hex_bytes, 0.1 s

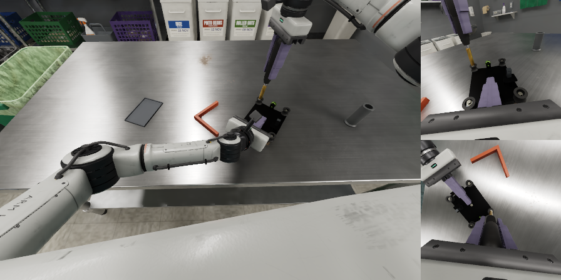R 208 315 501, -2 100 1, -20 -2 98, 34. L 196 446 392, 57 40 72, 78 0 -62, 0. Camera 490, 0 83 56, 100 0 0

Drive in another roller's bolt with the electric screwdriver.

801800800800800800CF0800800800800800800FFF
